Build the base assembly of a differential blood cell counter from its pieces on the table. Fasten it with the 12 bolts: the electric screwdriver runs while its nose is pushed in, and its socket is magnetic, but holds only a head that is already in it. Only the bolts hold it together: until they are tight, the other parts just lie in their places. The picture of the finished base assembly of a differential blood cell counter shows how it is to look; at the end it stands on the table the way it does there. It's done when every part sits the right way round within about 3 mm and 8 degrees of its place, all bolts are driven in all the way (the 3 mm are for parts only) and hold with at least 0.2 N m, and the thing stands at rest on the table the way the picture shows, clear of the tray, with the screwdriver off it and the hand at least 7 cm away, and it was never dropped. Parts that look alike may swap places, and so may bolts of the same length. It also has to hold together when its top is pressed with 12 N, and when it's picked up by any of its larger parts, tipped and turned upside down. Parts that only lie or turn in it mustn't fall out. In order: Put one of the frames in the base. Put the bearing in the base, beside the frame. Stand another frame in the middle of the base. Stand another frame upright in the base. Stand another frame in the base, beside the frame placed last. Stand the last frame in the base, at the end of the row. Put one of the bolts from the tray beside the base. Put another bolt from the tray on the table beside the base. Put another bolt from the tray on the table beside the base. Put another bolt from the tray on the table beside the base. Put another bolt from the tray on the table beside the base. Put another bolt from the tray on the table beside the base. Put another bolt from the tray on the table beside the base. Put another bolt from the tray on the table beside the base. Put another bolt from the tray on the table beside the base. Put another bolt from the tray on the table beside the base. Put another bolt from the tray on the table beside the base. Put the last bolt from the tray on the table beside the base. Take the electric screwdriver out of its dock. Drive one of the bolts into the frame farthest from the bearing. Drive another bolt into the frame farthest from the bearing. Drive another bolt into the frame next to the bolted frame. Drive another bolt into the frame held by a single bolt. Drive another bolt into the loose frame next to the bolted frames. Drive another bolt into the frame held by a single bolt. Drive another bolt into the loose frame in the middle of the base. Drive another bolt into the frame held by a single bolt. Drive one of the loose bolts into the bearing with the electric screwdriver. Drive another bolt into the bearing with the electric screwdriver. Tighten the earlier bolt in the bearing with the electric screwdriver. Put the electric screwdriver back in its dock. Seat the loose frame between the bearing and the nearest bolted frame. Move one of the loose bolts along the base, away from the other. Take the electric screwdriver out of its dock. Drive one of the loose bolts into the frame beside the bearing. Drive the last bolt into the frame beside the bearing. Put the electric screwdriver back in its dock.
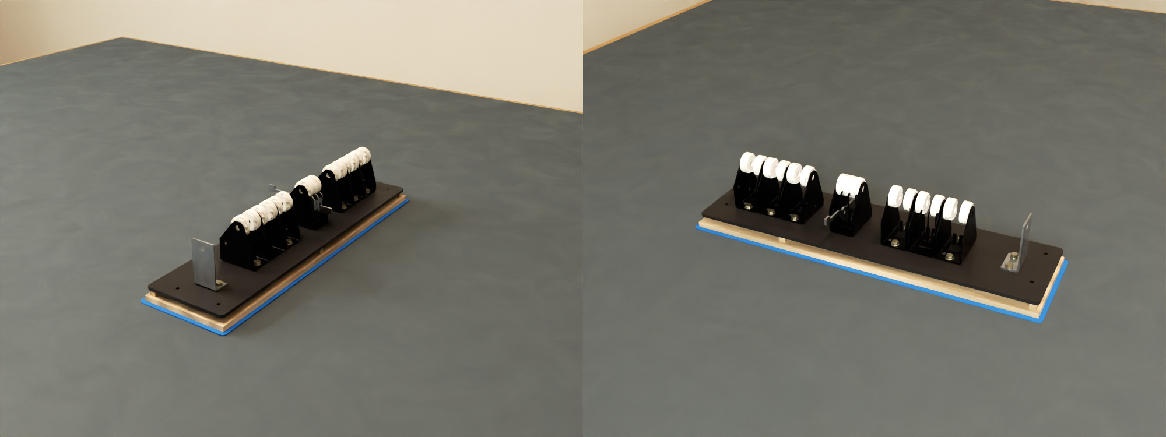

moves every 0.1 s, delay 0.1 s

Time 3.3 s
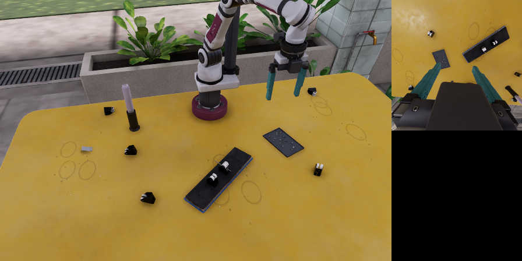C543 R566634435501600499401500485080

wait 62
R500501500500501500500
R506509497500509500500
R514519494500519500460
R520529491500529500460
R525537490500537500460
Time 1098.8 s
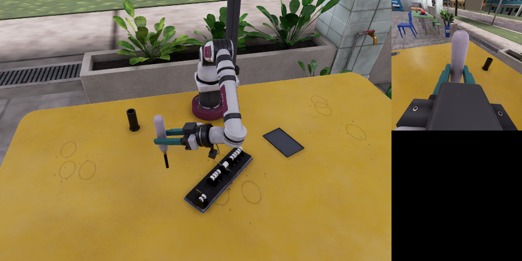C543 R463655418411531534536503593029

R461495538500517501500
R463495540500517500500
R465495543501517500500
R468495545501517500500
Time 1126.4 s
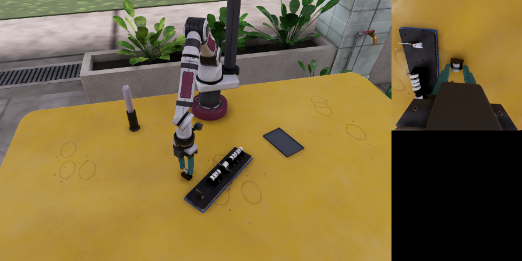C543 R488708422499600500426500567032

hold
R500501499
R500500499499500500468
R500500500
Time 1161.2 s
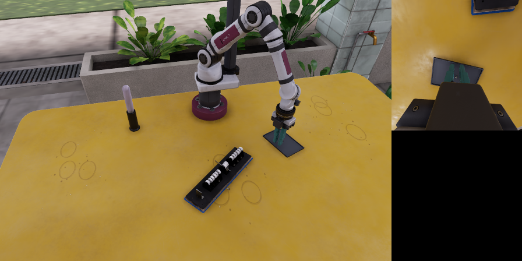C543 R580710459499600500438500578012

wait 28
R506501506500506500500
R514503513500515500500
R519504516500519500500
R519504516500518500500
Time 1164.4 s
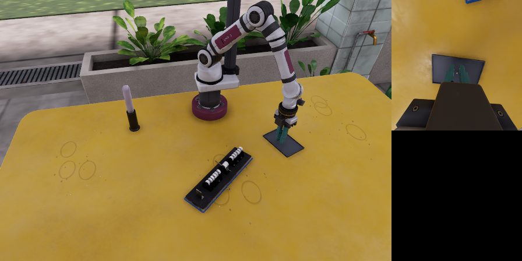C543 R584711463499600500450500586012

R513503511501512500500
R505501505501505499500
hold
R500500500500500500500
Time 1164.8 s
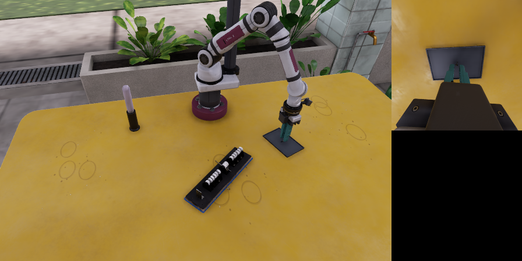C543 R588712467499600501463499593012

hold
hold
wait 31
R500503500500503500500
R500508500500506500500
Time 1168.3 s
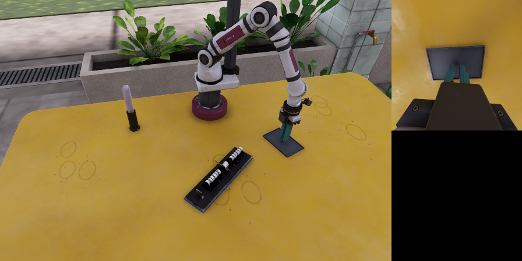C543 R588712467498600500463499593012

R500509499500507500500
R499507499500506500500
R499504499500504500500
R500502499
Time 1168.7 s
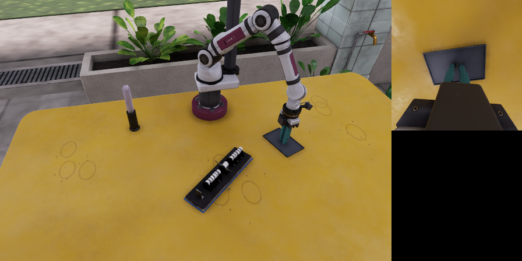C543 R588715467498600501472499596012

R500501499500501500500
R499501500
hold
hold
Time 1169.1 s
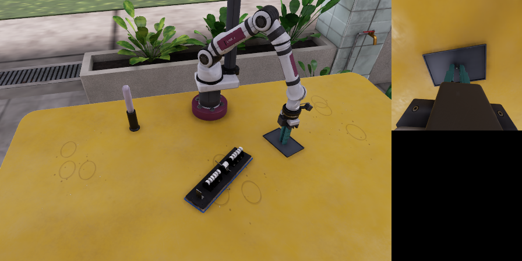C543 R588716466498600501474499596012

R500500500500500500497
hold
R500500500500500500497
R500500500500500500497
hold
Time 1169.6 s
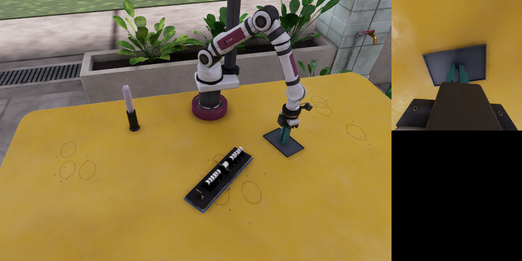C543 R588716466498600501474499596006

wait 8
R499499500
R499494500
R497489497500503500500
R489488487500510500500
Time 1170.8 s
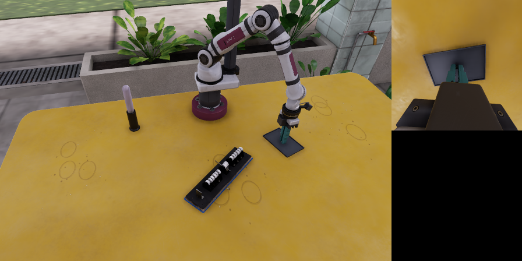C543 R587715466499600501474499596006

R480490477500517500500
R471494468500524500500
R464497464500529500500
R459498464499532501500
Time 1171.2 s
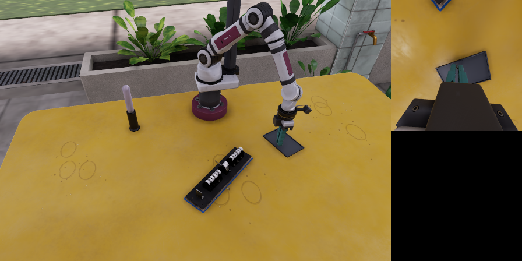C543 R579710457499600501498499600006

R457499466499532501500
R454499469499531501500
R454501473500529501500
R463506480500523502500
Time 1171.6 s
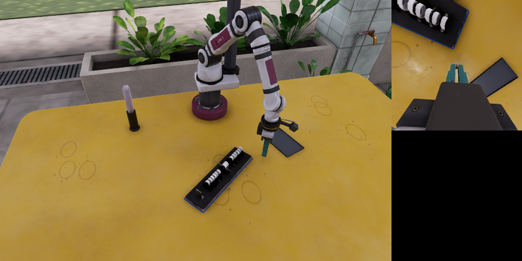C543 R561710443501600502544498590006

R475511486499516502500
R487513493499509501500
R496512499
R499508501499500501500
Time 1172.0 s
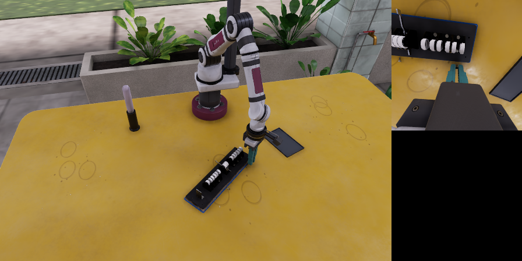C543 R549714436500600502566498576006

R499505502
R499504501
R499503501
hold
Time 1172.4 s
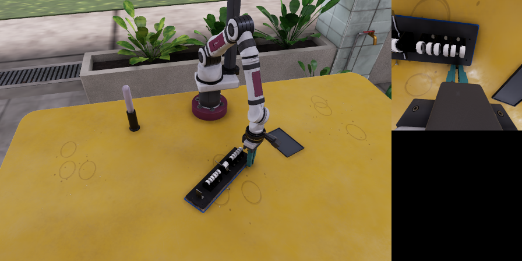C543 R549716437499600502565499576006

hold
hold
R500501501500500500505
hold
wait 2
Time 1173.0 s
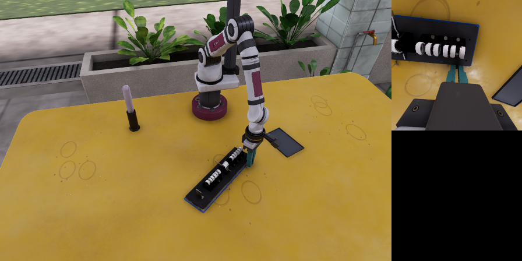C543 R549716437500600501565499576006

hold
hold
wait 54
R500497500
R500491500500500500540
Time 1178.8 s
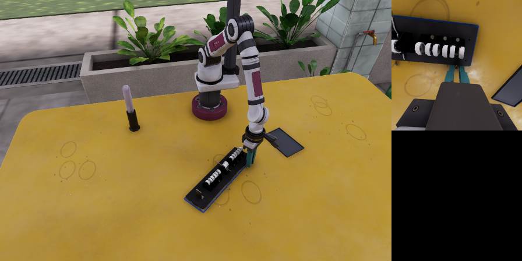C543 R549716437500600501565499576011

R494483498500501502540
R485475494500502504540
R476470492500503507540
R468467491501505509530
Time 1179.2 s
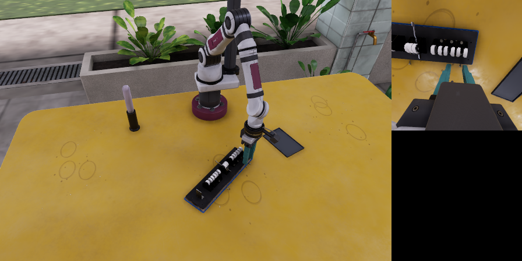C543 R544708436496600501567502575035

R462468490501506511500
R459471489502506513500
R456474491503506513500
R452476492504506513500
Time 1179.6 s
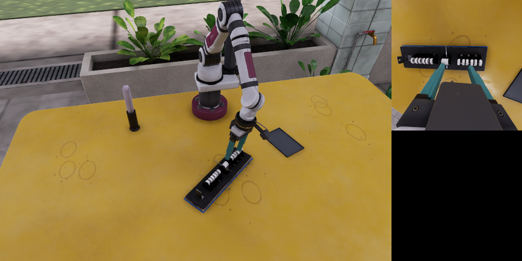C543 R528694432481598504572511569058

R449479495506507514500
R447480498507507514500
R447481502508507513500
R448482507509508513500
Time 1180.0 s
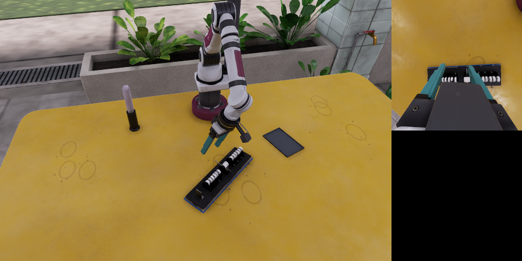C543 R505684430465592515576518563058

R448483510510508512500
R448485513511508512500
R448487516512508511500
R448487518513508509500
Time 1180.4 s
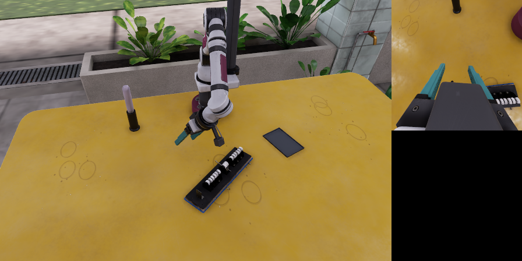C543 R480677436453581536580522556058

R450489520514509508500
R452490522515509508500
R454491526516509506500
R456493531516510505500
